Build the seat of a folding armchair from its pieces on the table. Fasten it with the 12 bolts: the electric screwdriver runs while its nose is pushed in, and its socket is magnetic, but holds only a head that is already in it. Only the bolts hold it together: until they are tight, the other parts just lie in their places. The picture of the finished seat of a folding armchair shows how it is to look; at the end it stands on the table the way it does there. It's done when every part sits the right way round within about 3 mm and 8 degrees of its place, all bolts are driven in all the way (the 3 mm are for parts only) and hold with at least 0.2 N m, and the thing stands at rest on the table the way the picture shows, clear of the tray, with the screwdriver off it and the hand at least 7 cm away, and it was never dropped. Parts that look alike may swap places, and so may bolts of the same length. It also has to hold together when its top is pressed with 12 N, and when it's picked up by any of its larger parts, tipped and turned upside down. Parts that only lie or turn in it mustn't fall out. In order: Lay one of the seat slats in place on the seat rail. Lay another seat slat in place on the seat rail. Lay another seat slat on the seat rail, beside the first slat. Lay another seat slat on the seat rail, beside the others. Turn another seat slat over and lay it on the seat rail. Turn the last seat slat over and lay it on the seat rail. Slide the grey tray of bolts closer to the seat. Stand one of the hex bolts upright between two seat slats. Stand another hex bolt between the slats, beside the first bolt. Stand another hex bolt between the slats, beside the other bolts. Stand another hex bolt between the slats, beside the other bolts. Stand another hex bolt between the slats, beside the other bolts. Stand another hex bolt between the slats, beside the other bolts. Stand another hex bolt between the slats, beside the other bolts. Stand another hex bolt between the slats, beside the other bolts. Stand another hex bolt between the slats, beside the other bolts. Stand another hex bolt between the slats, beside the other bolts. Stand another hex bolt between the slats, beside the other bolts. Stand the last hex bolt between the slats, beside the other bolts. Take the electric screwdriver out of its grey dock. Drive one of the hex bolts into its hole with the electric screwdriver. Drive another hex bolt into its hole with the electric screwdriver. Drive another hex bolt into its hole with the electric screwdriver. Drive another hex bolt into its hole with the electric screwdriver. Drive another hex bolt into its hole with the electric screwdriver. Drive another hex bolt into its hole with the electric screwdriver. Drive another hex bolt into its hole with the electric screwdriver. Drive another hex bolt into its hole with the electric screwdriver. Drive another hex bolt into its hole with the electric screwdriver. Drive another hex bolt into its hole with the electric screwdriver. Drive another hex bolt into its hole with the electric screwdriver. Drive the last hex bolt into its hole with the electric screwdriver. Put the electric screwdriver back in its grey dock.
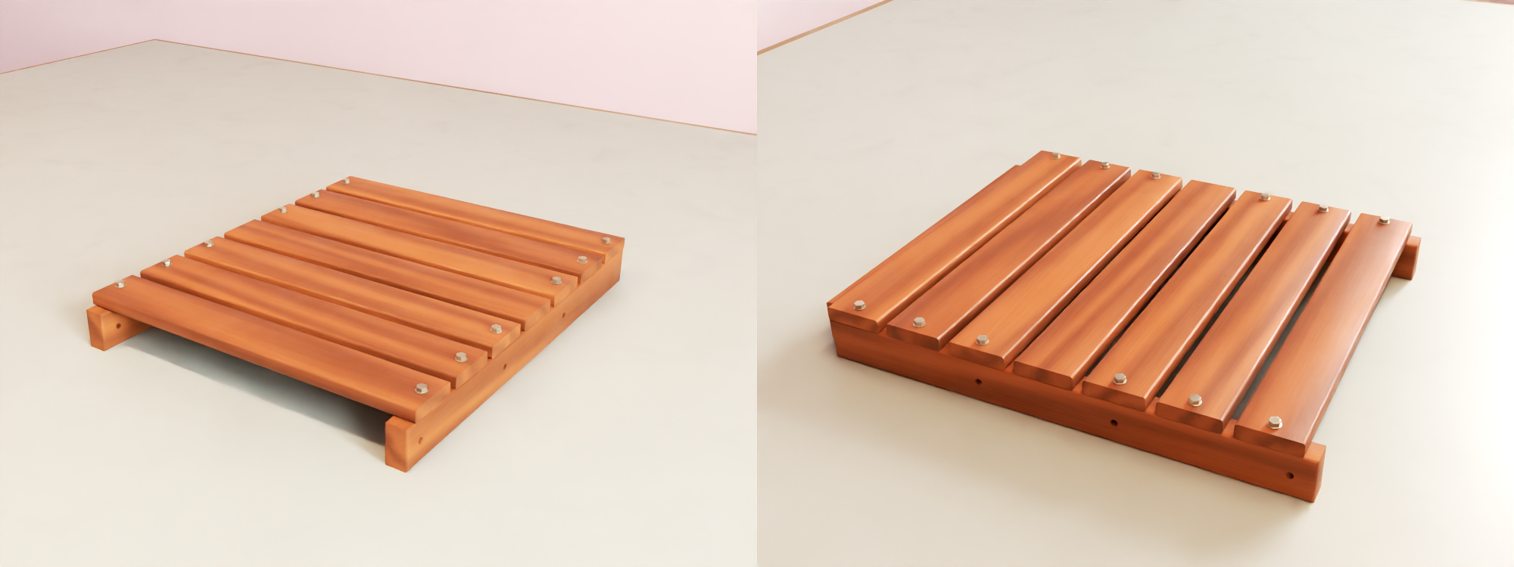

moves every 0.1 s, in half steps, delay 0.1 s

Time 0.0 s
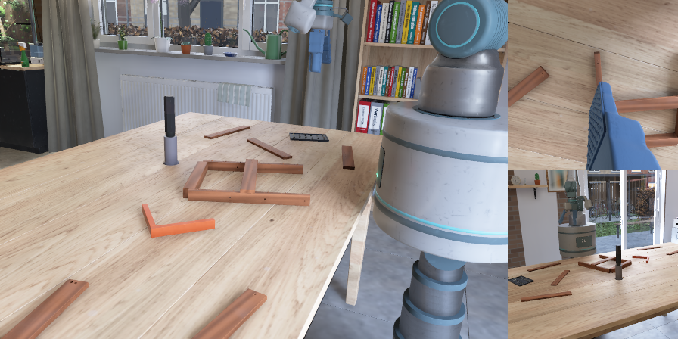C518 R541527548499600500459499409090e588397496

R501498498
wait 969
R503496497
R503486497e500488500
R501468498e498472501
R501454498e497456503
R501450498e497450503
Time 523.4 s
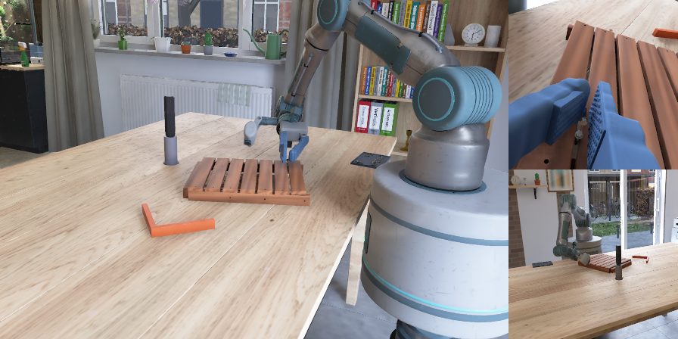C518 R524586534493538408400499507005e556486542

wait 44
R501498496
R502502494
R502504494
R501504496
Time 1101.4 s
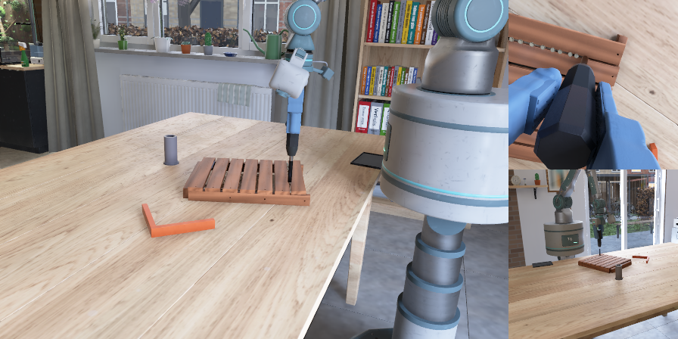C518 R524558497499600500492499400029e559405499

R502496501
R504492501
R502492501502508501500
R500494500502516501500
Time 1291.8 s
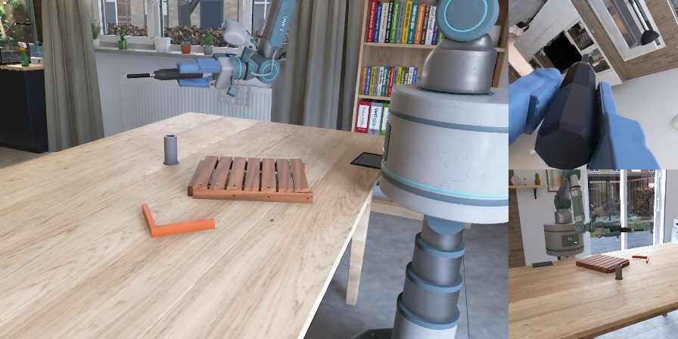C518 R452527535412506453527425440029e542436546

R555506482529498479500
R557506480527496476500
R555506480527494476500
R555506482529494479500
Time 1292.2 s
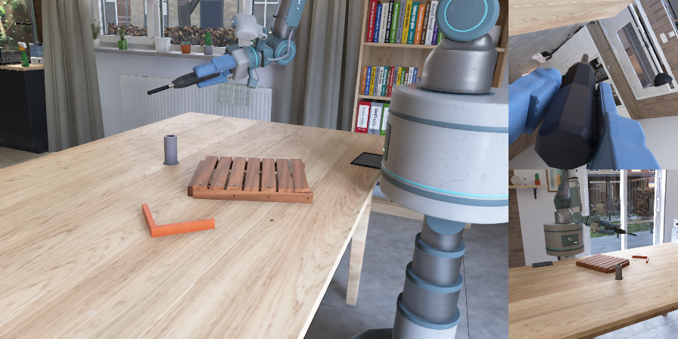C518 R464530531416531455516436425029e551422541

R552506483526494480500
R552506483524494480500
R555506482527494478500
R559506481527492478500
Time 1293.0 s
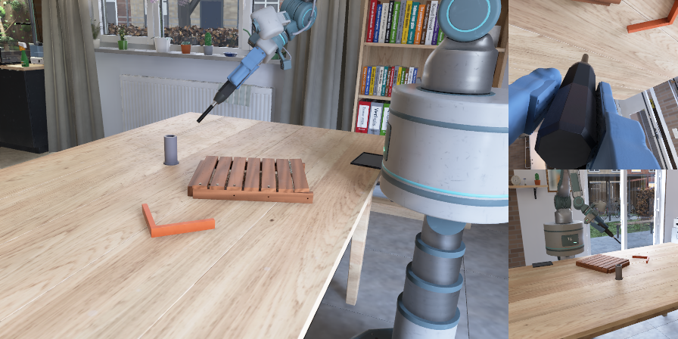C518 R488533524438572468508465407029e567403526

R557502482523490477500
R561504483523488475500
R562504484522488473500
R561506483521488475500
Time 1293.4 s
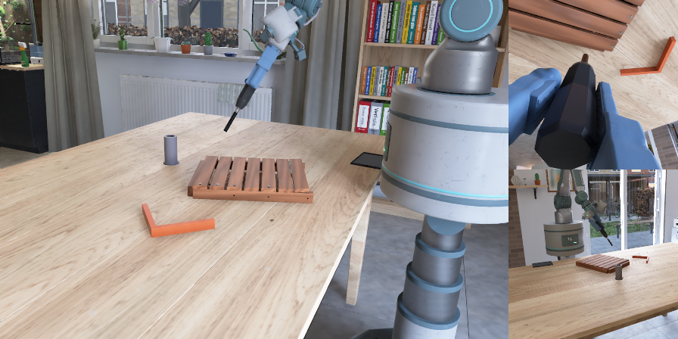C518 R501535521455586477511479403029e575397519

R558506485521488477500
R556504486519488476500
R556502484518488474500
R559504483518488472500
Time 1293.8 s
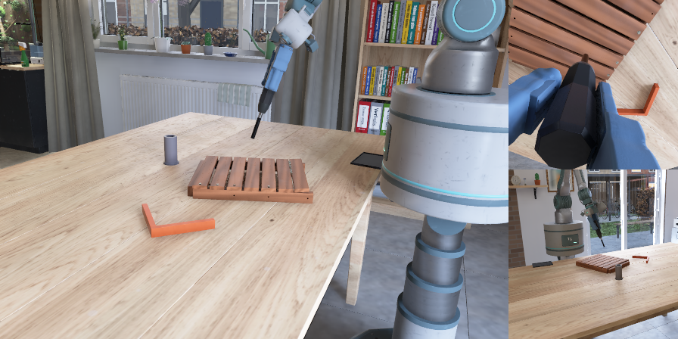C518 R512536517473595487518491402029e579394513

R560508485518486472500
R557514489518488474500
R544530491514490479500
R531546492510494486500
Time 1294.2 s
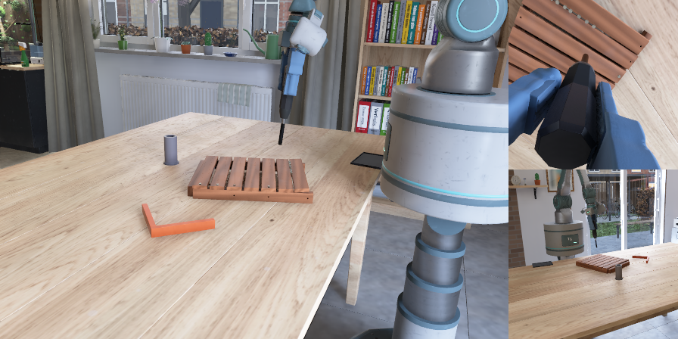C518 R523540514491600497526499403029e577395509

R518554495505496491500
R509550498
R506534502
R506516502
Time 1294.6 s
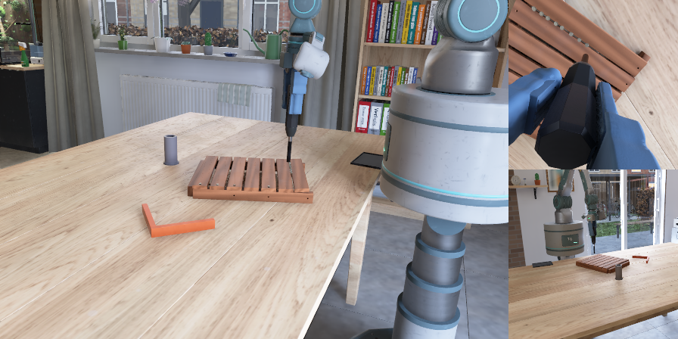C518 R525551514496600499528500404029e567400509

R504504501
hold
hold
hold
hold
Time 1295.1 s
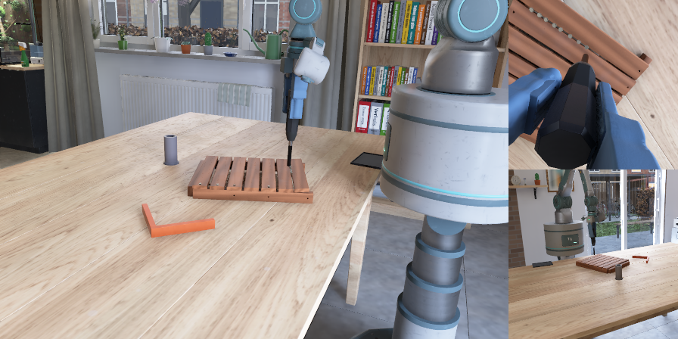C518 R525552514496600499527500404029e566401509

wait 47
R507500504500494500500
R516508509500484500500
R518514509500484500500
R513514506
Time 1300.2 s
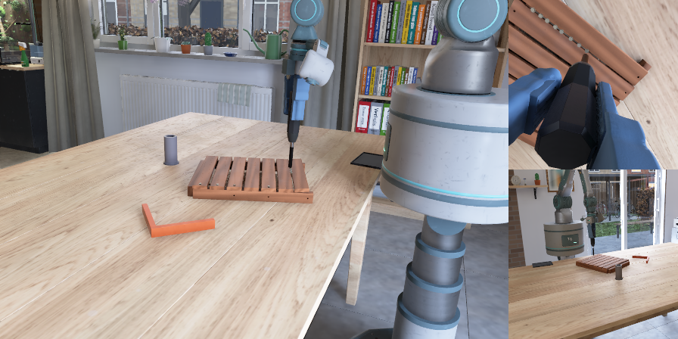C518 R528555515496600498535500406029e564402511

R506512502502498501500
R502508499
R502502499
R502498501500500500500
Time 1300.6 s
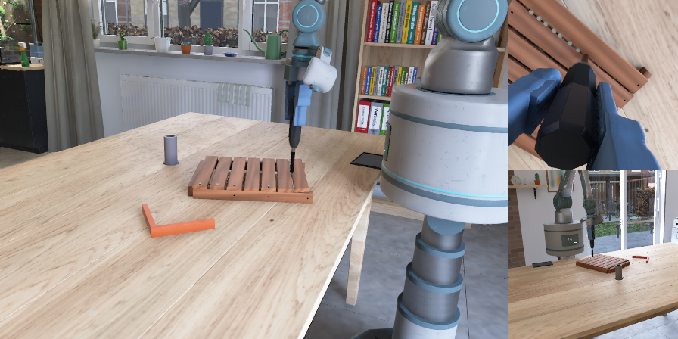C518 R528557515496600499536500407029e562403511

hold
hold
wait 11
R502498499
R502500499
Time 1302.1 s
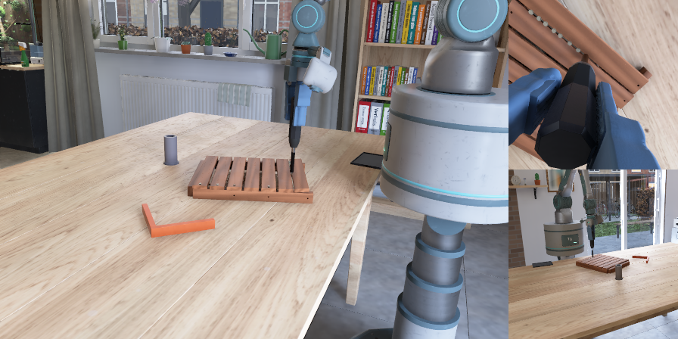C518 R528557515496600499536500407029e562403511

hold
R502498501
hold
hold
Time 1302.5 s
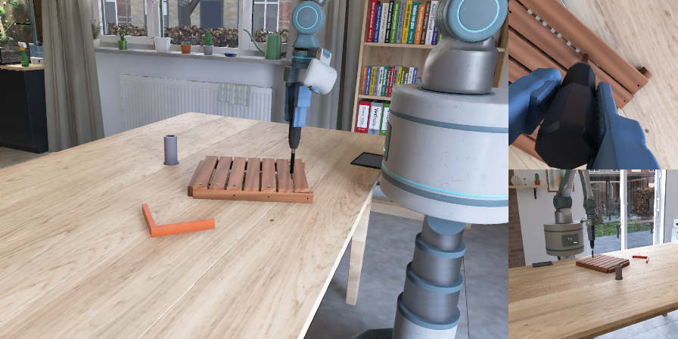C518 R528558515496600499536500407029e561404511

hold
hold
hold
hold
hold
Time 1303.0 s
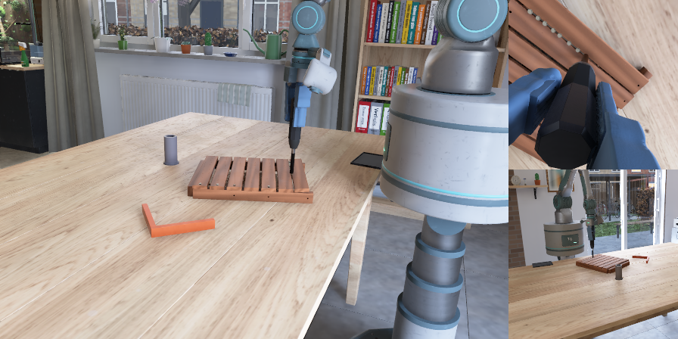C518 R528558515496600499536500407029e561404511

hold
hold
hold
hold
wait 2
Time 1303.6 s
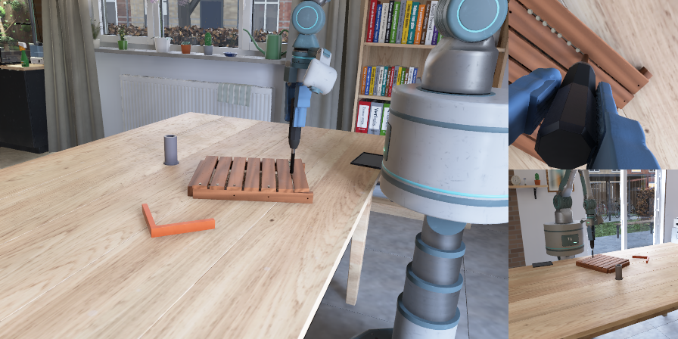C518 R528558515496600499536500407029e561404511

hold
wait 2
R502492501
R502488501
R502482501
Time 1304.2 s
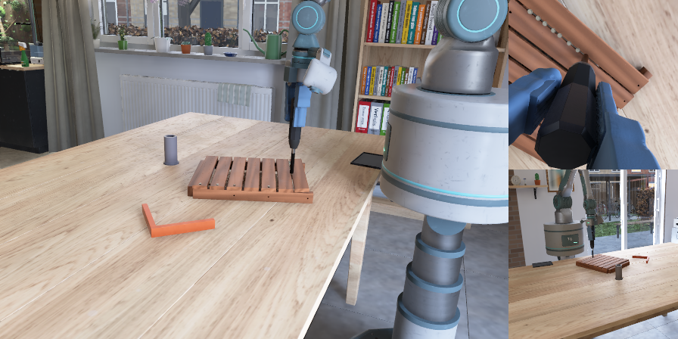C518 R528557515496600499536500407029e562403511

R502478501
R502474501
R498474501
R485476510
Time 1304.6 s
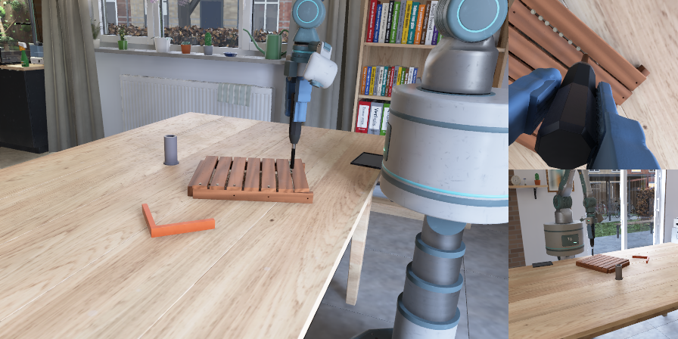C518 R528553515496600499536500407029e566400510

R470480519
R448486531
R430492543
R420494551
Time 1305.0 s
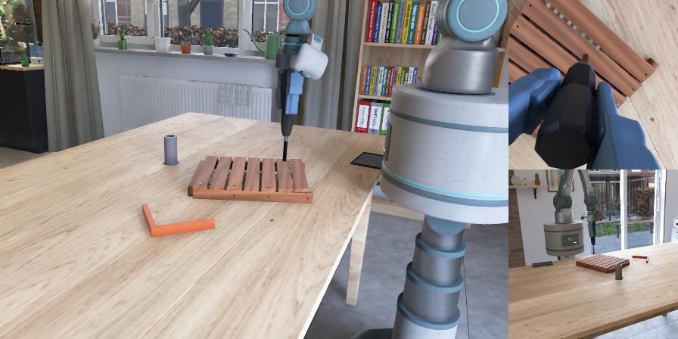C518 R519550520496600498536500407029e564402513

R418494550
R418494548
R420496549
R420496551
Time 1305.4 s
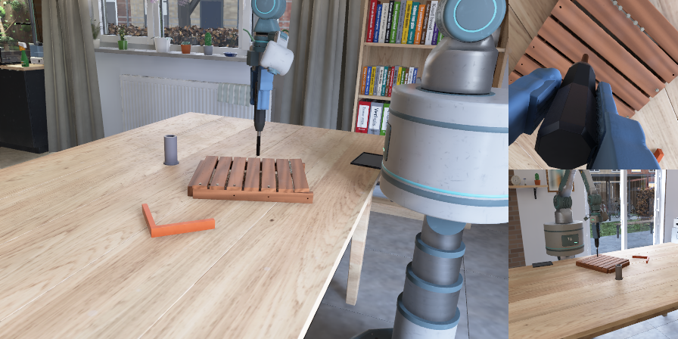C518 R500550531497600498536499407029e555409519

R418496550
R418494548
R420496549
R430498545
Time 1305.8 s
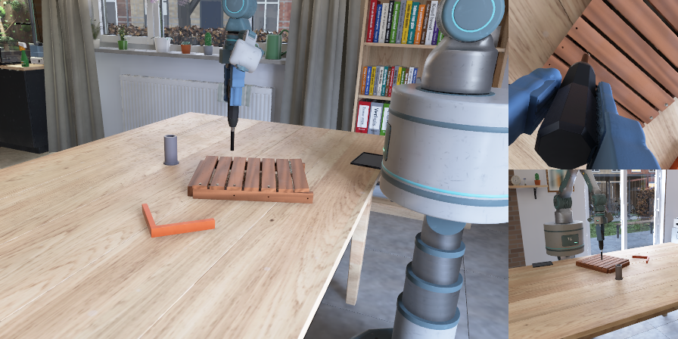C518 R482550541497600498537499407029e547418524

R442502536
R463502523
R482502512
hold
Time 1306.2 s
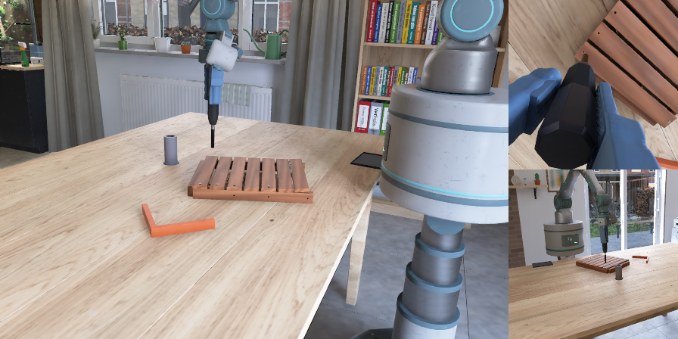C518 R471551548496600498537499407029e542425527

R500496500
hold
R502496501
hold
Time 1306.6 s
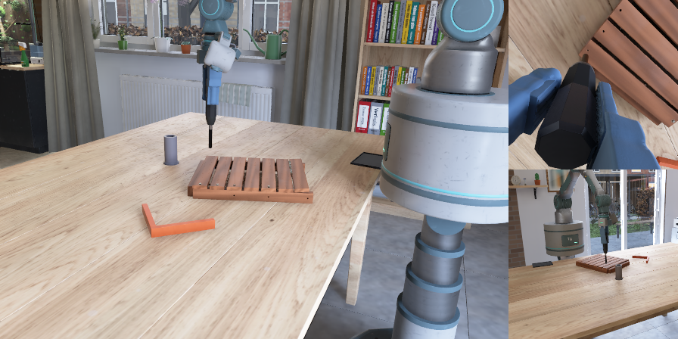C518 R470552549496600498537500407029e542425527

hold
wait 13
R510496494
R520496487
R537494477
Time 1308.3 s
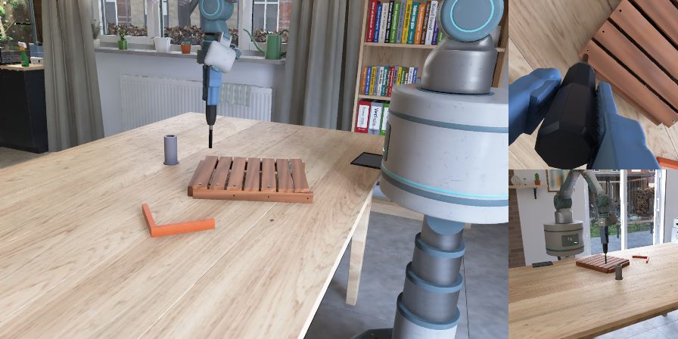C518 R471552548496600498537500407029e543423526

R555494467
R572492456
R589492448
R592492444
